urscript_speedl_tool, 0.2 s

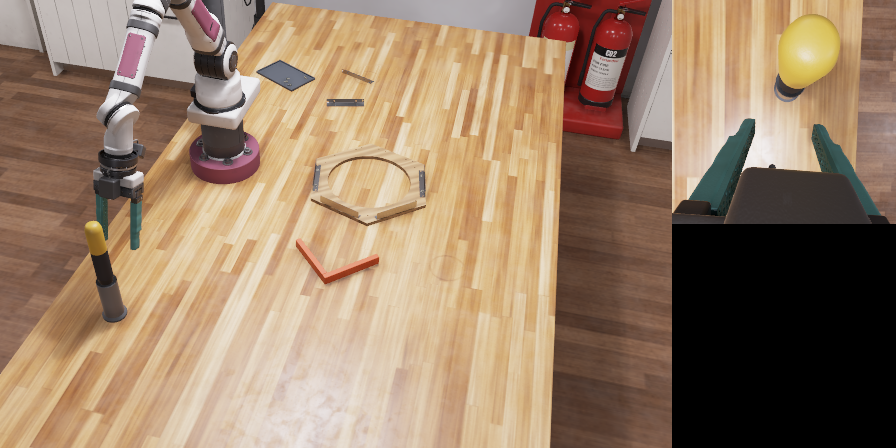R -390 955 1023, -10 95 -29, -95 0 31, 56. Camera 1107, 1 66 75, 100 -2 0

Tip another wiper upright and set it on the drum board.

speedl(in_tool([-0.067, -0.207, -0.029, 0.04, -0.02, -0.09]), a=5)
rq_move(78)
